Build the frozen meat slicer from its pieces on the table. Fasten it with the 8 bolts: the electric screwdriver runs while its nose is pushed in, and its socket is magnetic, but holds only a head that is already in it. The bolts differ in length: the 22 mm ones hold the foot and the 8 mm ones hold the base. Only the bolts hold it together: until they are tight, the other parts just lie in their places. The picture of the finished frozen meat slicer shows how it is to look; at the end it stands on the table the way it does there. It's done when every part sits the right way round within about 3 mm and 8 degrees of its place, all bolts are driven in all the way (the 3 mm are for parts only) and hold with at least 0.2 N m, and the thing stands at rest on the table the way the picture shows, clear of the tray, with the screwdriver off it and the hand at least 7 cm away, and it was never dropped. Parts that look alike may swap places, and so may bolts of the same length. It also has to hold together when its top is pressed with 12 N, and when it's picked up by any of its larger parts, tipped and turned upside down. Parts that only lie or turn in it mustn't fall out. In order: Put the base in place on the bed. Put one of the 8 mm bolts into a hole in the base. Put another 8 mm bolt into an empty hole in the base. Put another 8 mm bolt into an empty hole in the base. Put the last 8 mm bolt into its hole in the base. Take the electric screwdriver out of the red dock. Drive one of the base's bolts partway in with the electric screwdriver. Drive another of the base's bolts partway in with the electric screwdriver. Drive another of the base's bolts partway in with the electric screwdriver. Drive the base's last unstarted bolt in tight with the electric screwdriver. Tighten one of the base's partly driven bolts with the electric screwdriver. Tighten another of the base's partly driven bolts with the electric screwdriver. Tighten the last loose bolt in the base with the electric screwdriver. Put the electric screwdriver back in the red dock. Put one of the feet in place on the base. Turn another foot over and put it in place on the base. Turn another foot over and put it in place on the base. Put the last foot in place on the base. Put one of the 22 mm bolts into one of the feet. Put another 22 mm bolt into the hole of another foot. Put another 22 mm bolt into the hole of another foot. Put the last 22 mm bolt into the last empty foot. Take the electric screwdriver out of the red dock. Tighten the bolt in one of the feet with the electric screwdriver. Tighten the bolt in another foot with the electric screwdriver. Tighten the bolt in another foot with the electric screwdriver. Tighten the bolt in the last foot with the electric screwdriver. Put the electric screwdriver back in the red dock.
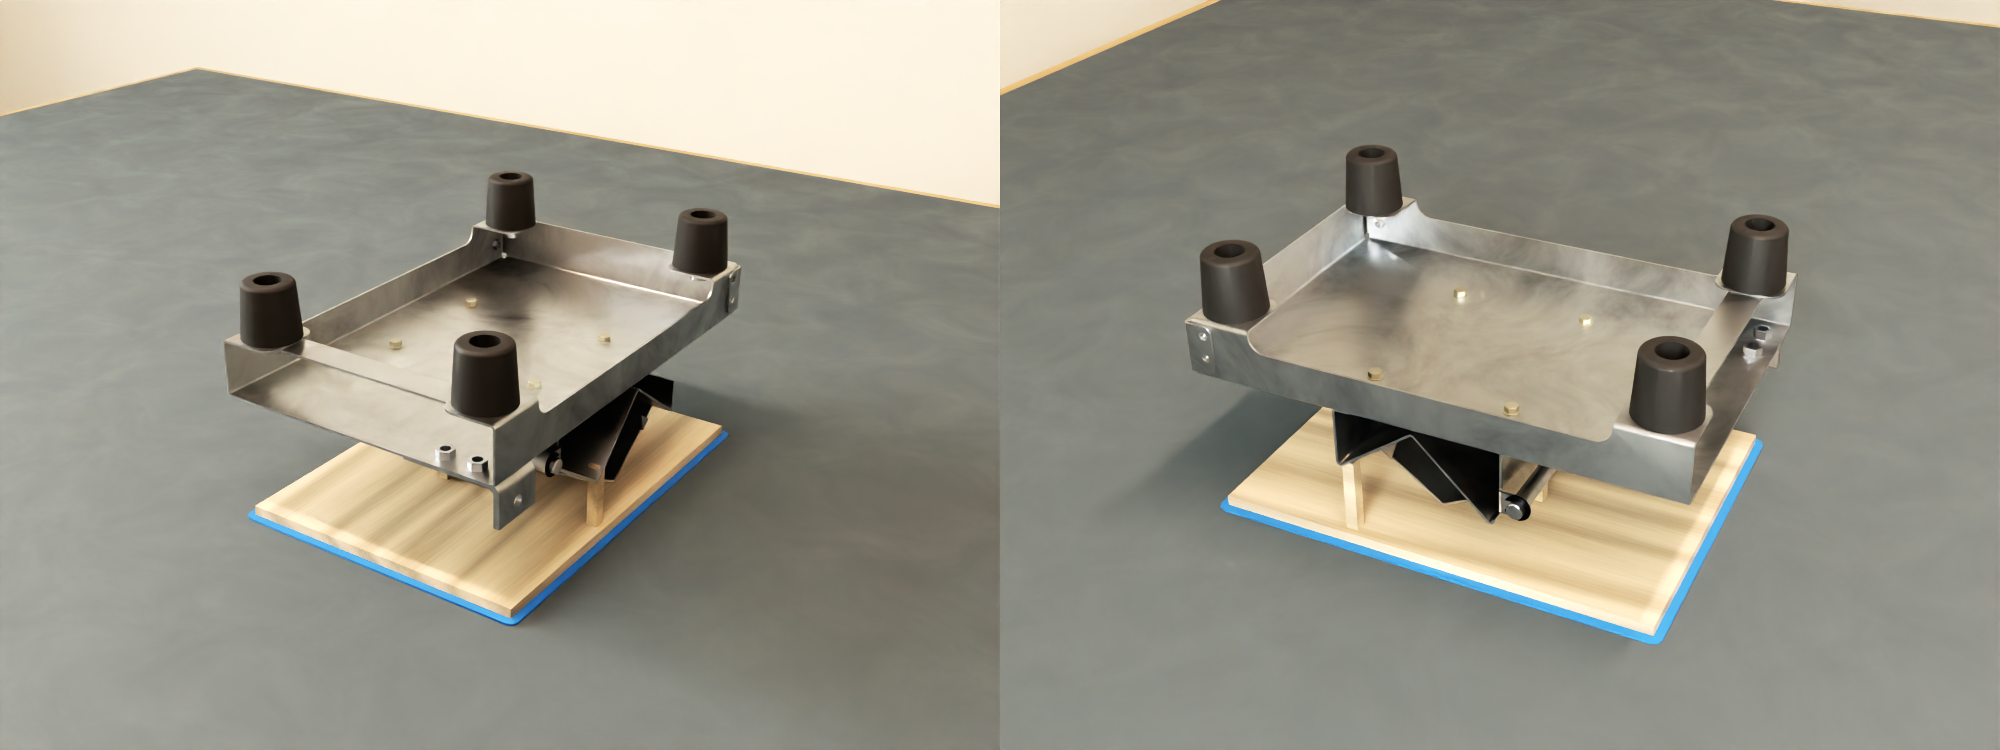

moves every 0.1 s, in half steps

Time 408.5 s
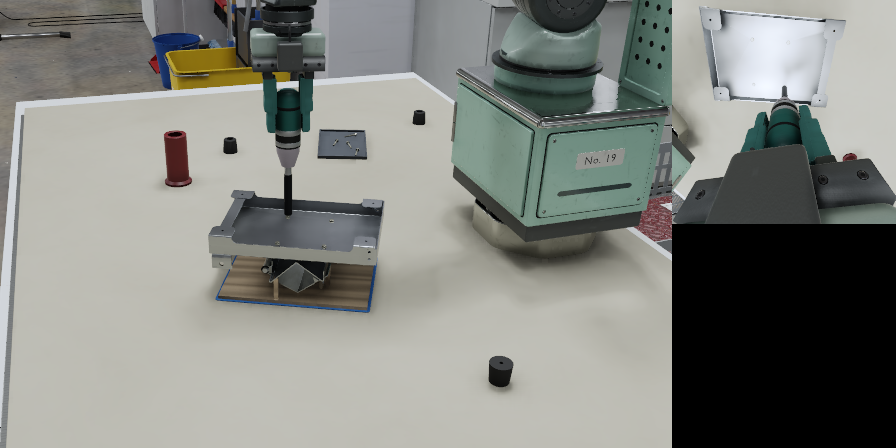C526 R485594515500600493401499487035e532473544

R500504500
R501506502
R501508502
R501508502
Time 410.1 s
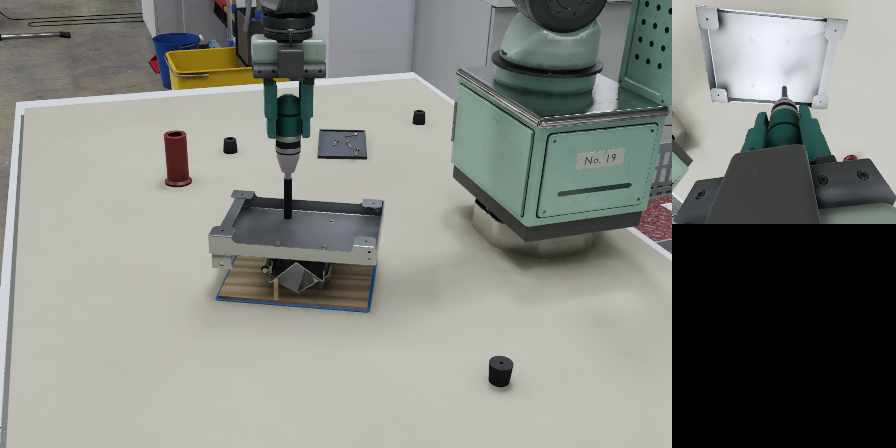C526 R485596515500600493401499487035e530473544

hold
R501508502
hold
hold
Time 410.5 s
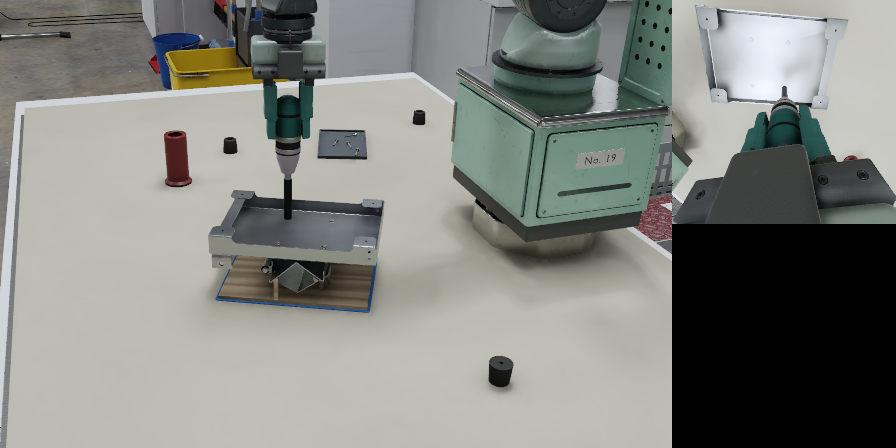C526 R485596515500600493401499487035e530474544

hold
hold
hold
R501508502
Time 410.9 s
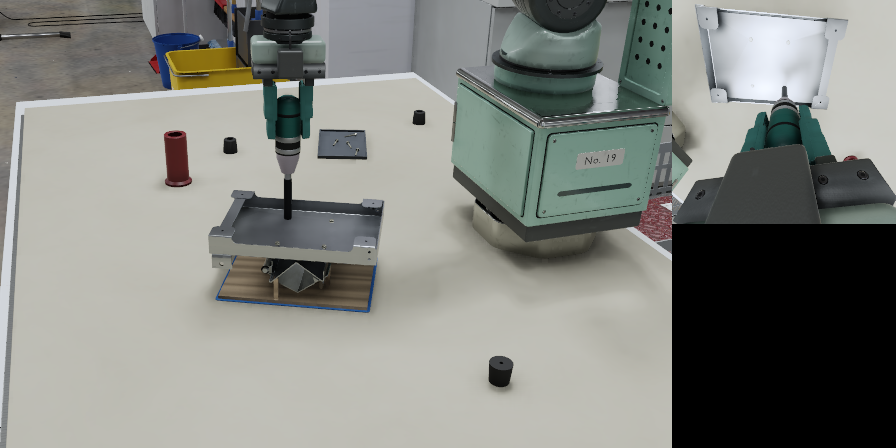C526 R485596515500600493401499487035e530474544

hold
hold
hold
hold
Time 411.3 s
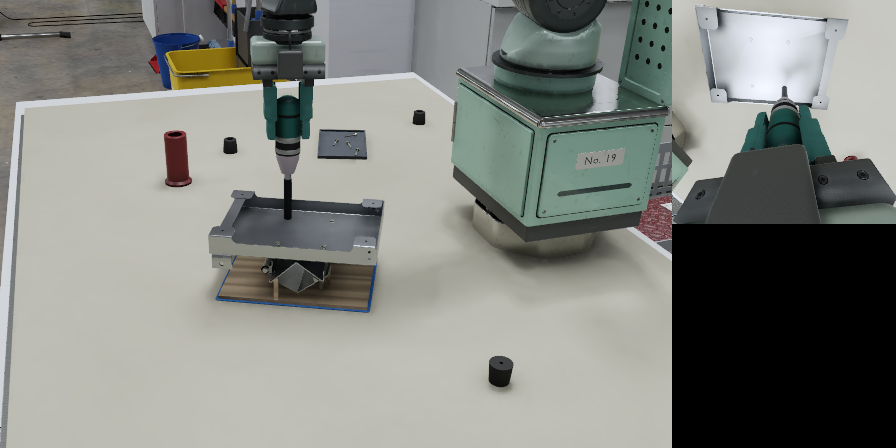C526 R485596515500600493401499487035e530474544

Re489506516
hold
hold
hold
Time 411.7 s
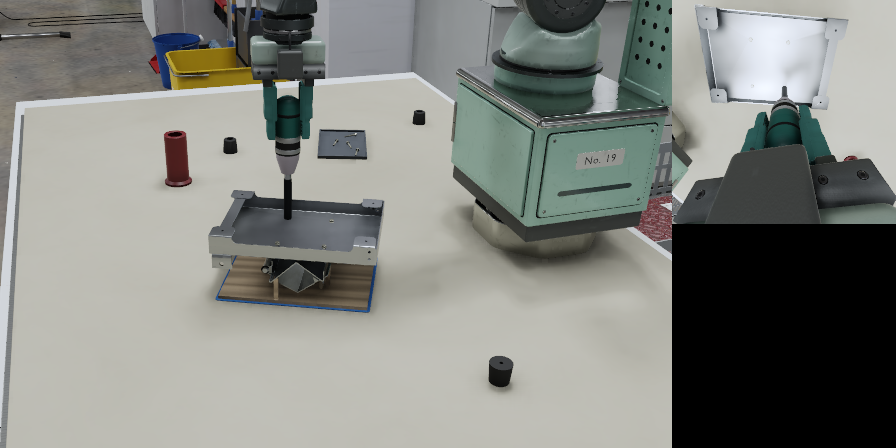C526 R485596515500600493401499487035e529474546

hold
hold
hold
hold
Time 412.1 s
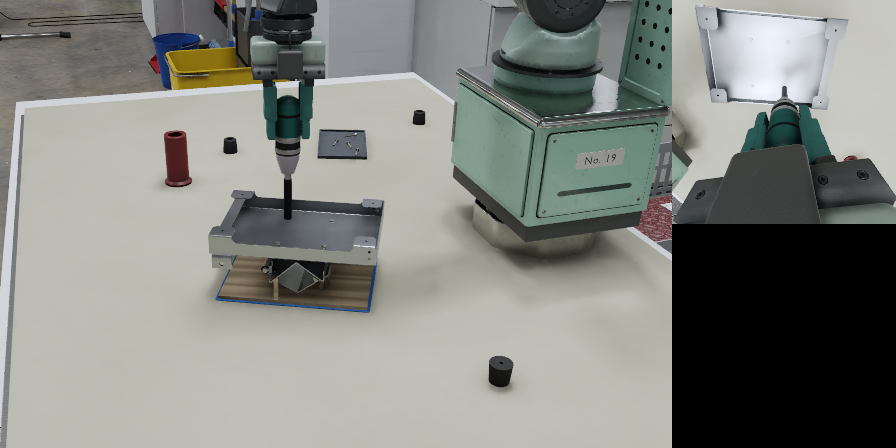C526 R485596515500600493401499487035e529474546

hold
R504500502
R501488502
R500480497502502499500
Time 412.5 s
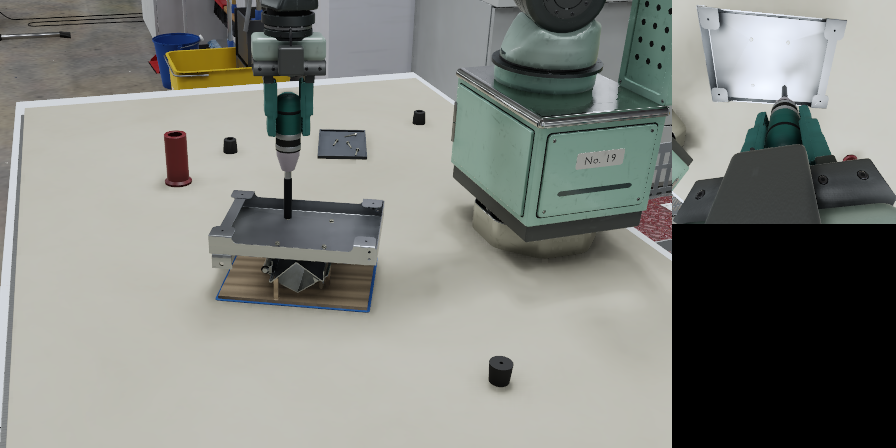C526 R485595516500600493401499487035e530473546

R499476488502504499500
R497478472500506500500
R494488455500512500500
R491494442500514500500
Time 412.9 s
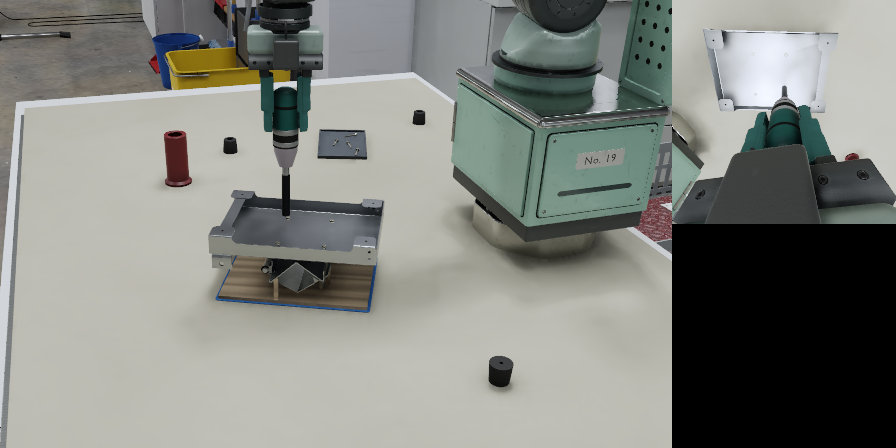C526 R485591508500600494400500494035e531473543

R490496437500514500500
R491498442500514500500
R494500452500512500500
R495504464501508502500
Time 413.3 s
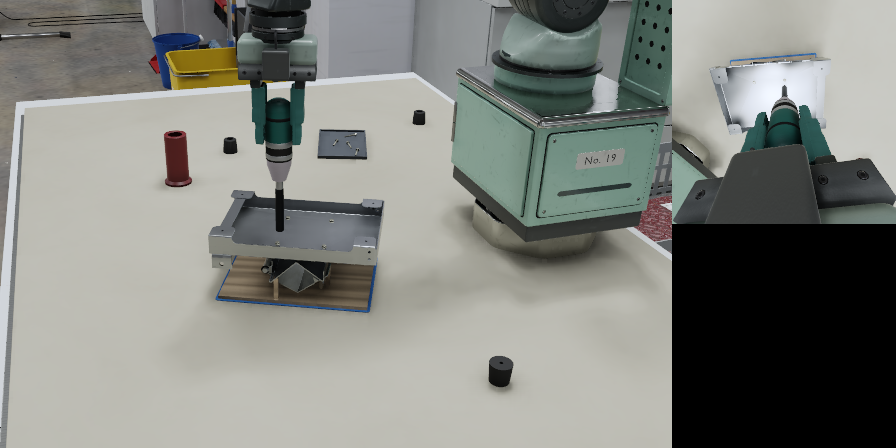C526 R483591497499600494400500503035e529475536

R496510478500506500500
R497512490
hold
hold
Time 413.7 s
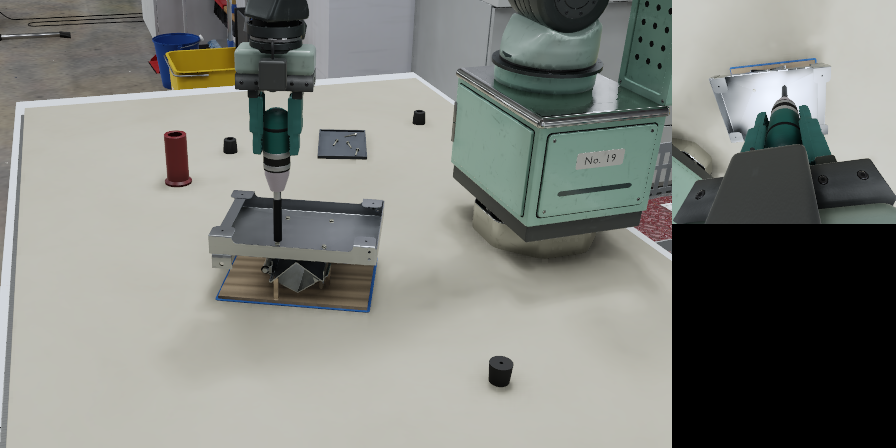C526 R482593495499600494400500505035e528477534

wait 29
R498498501
hold
hold
hold
hold
hold
hold
hold
hold
R500500500
R501504502
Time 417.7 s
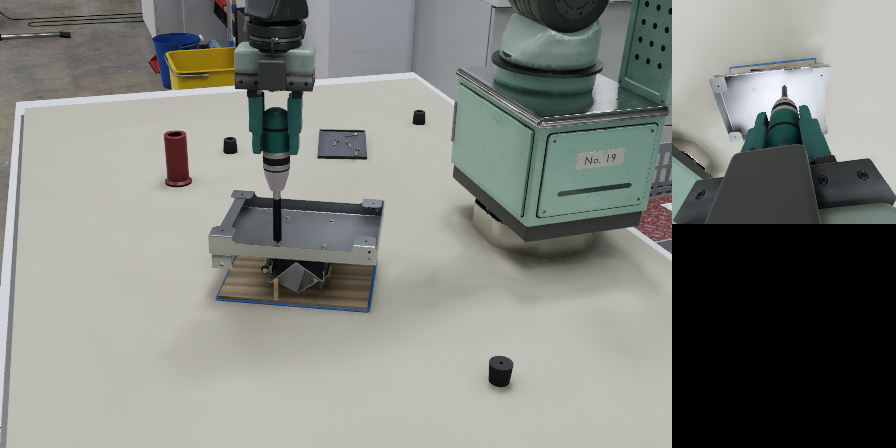C526 R482594495499600494400500505035e528477534

R501508502
R501510502
R500510500
hold
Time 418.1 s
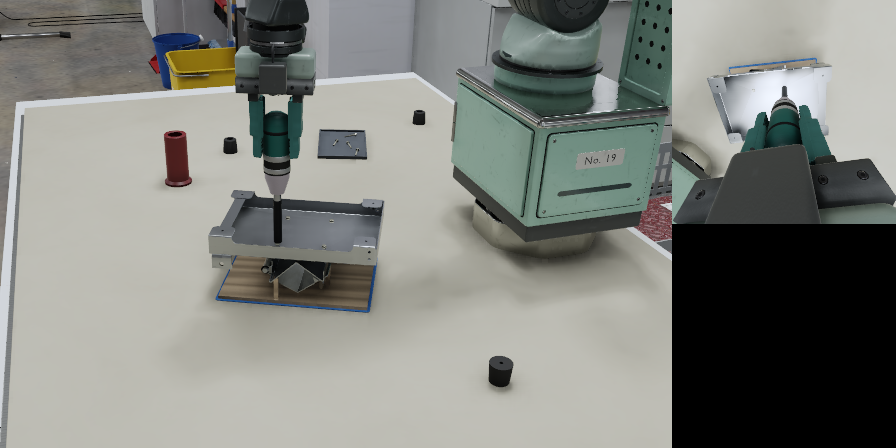C526 R482595495499600494400500505035e527477534

hold
hold
R501506502
hold
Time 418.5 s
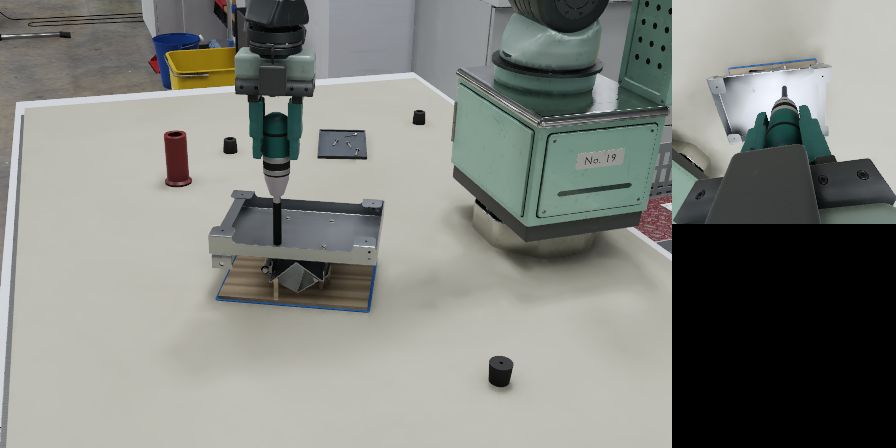C526 R482595495499600493400500505035e527477534

R501506502
R501506502
hold
R501506502
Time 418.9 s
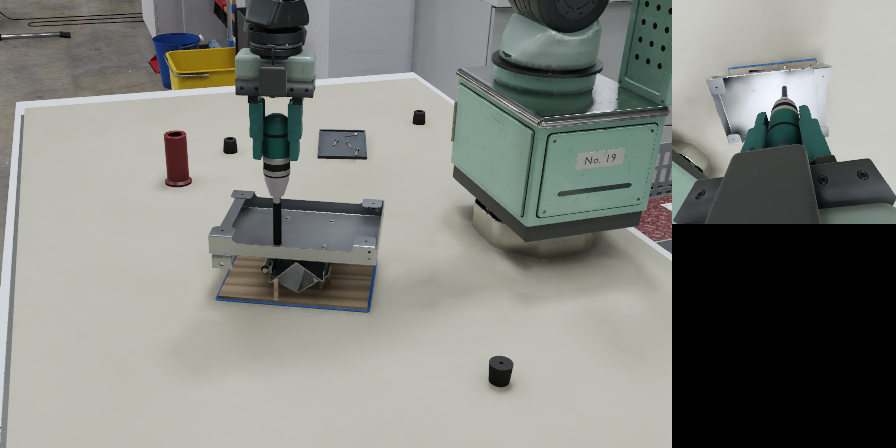C526 R482595495499600493400499505035e527478534

R501508502
hold
hold
hold
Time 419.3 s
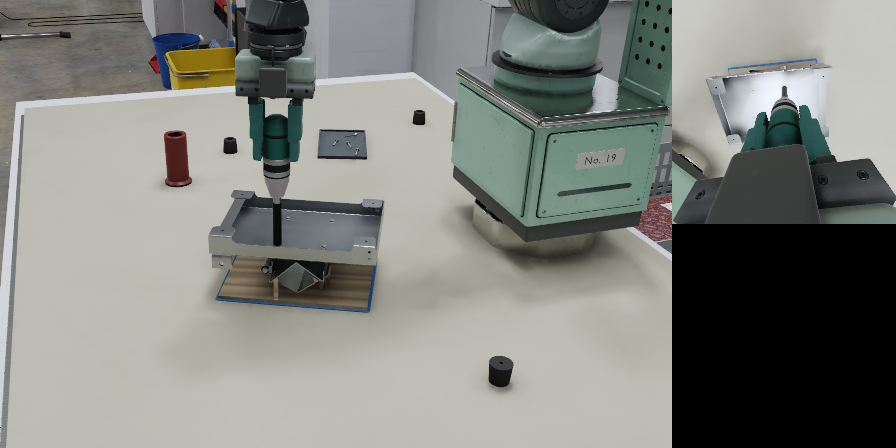C526 R482596495499600493400499505035e527478534

hold
hold
R501508502
hold
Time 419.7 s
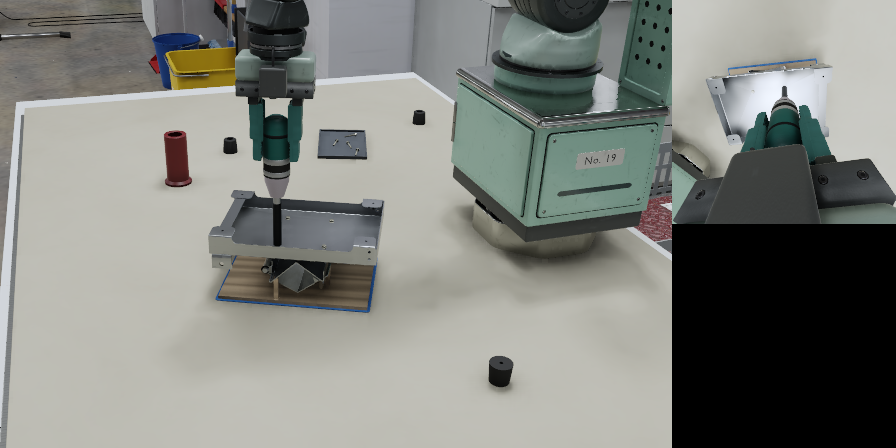C526 R482596495499600493400499505035e526478534

hold
hold
hold
hold
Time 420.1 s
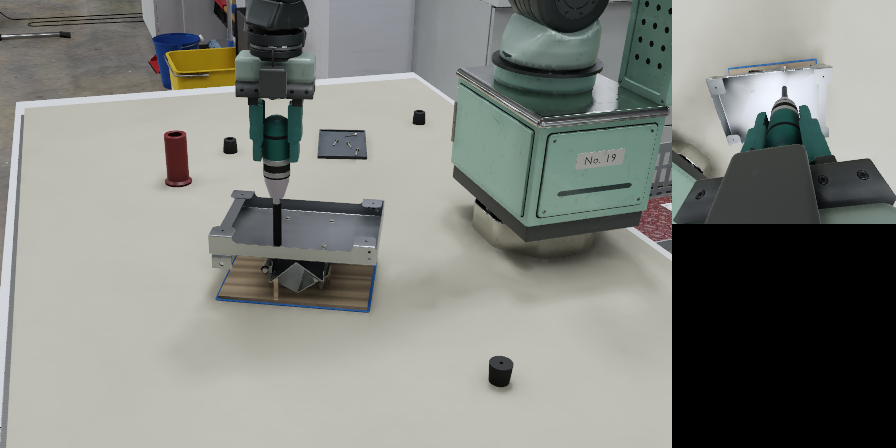C526 R482596495499600493400499505035e526478534

hold
hold
hold
Re494504502
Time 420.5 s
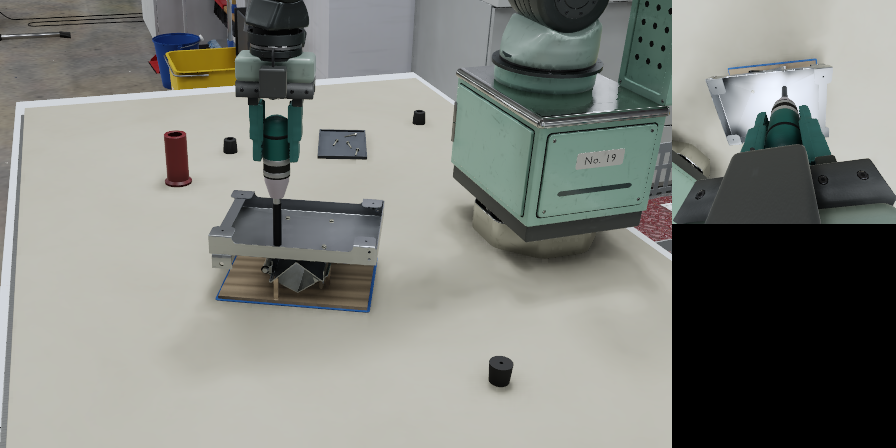C526 R482596495499600493400499505035e526478534

hold
hold
hold
hold
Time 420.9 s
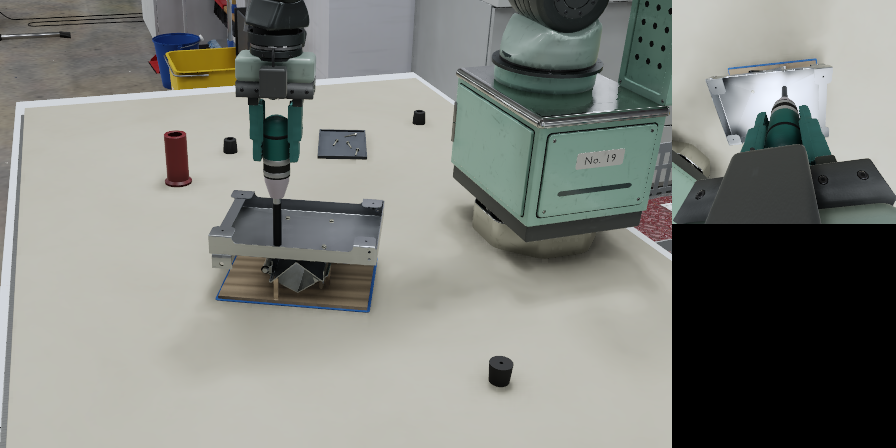C526 R482596495499600493400499505035e526478534

hold
hold
hold
hold
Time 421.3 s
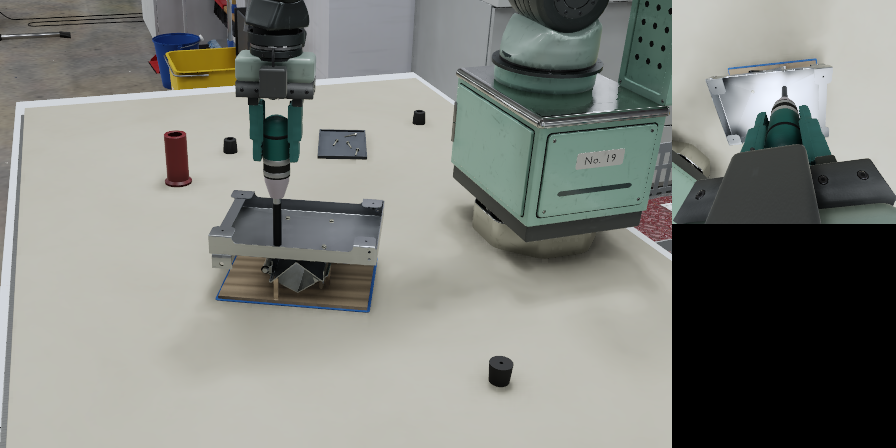C526 R482596495499600493400499505035e526478534

R502496503
R504482502
R511476502502504499500
R520474497502506499500
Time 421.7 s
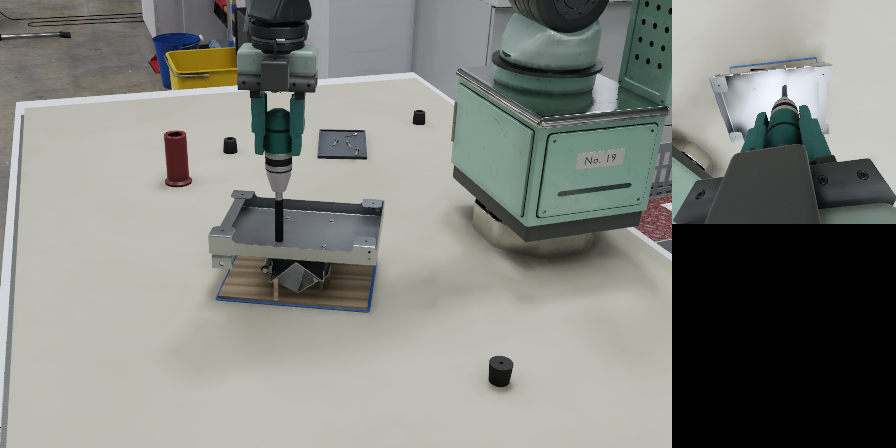C526 R483593495499600494400500506035e528476535

R536482495500512500500
R552490493500518500500
R555496494500518500500
R550498493500516500500
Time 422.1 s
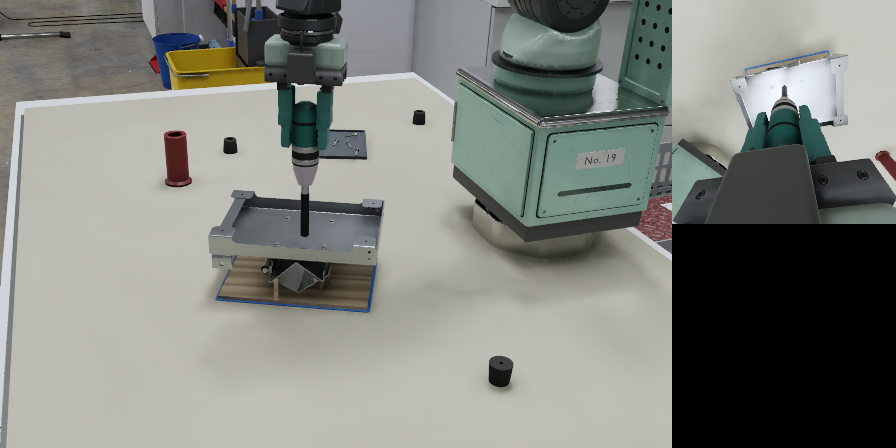C526 R493591494498600494401499516035e535472534

R536506495500512500500
R520514497
R508510497500502500500
R502502499
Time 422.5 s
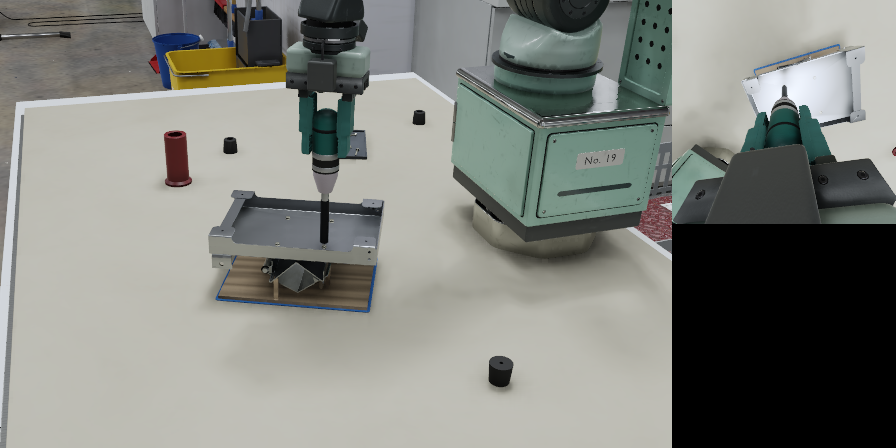C526 R498593493498600494402499522035e537471532

hold
hold
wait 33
R500502500
R501506502
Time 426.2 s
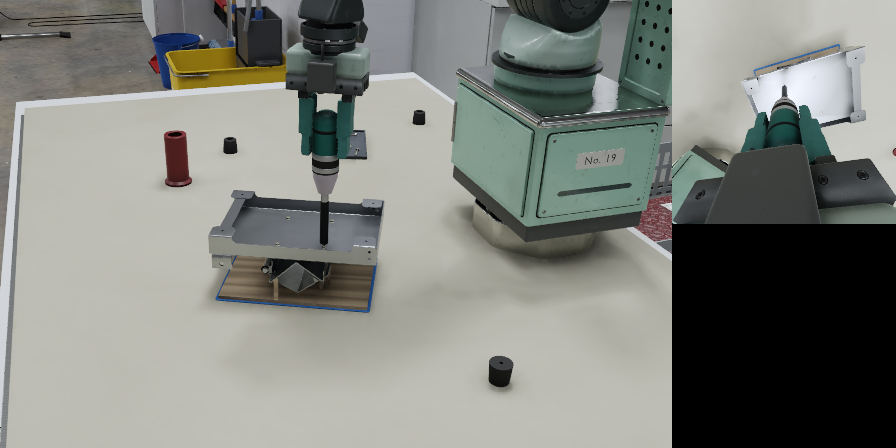C526 R498594493498600494402499522035e537471532

R501508502
R500508500
R500508500
hold
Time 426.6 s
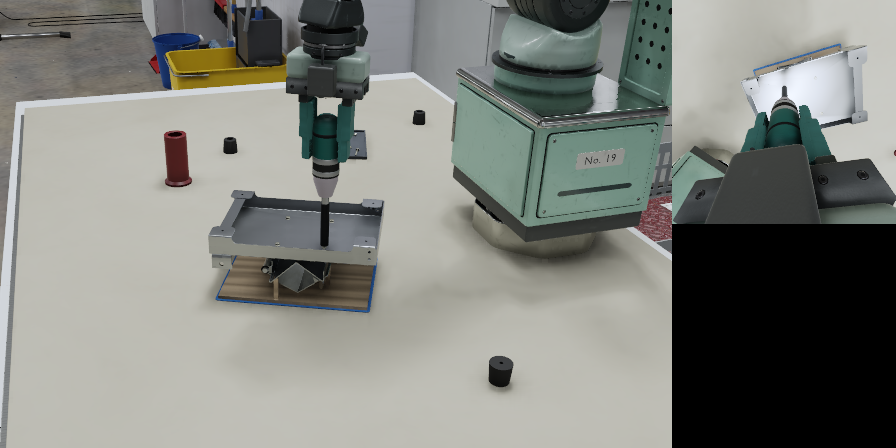C526 R498595493498600494402499522035e536472531

hold
R501506502
hold
R501506502
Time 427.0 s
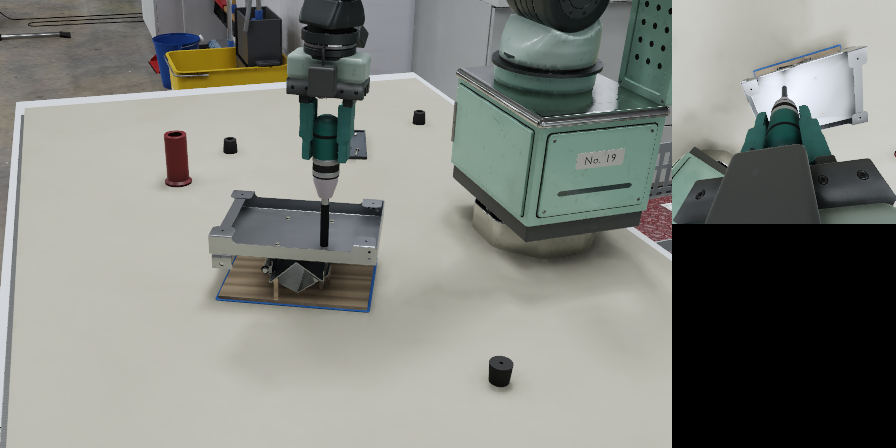C526 R498595493498600493402499522035e536472531

R501506502
hold
R501506502
hold
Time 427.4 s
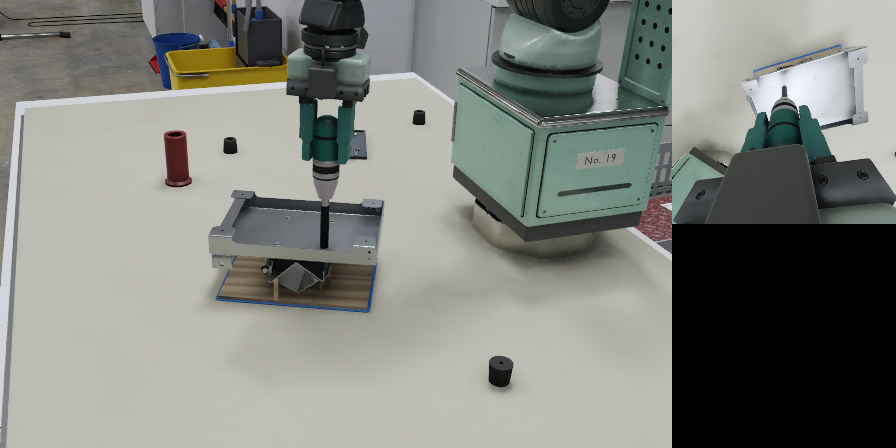C526 R498595493498600493402499522035e536472531

R501506502
R501506502
hold
R501508502
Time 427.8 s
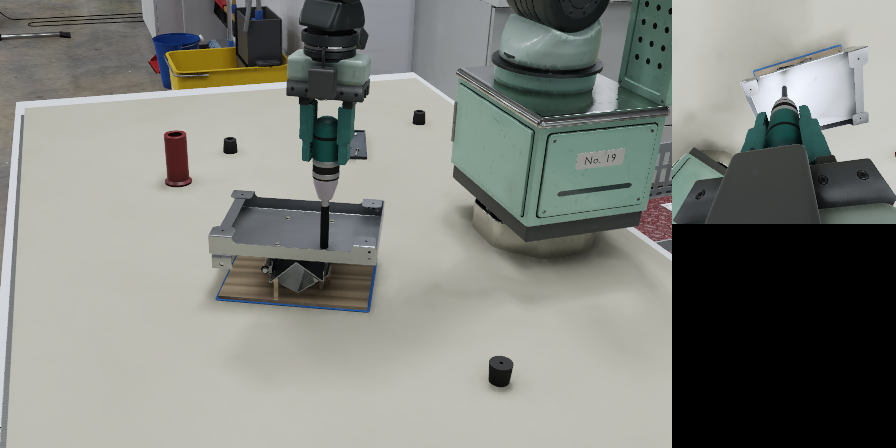C526 R498595493498600493402499522035e536472531

hold
hold
hold
hold
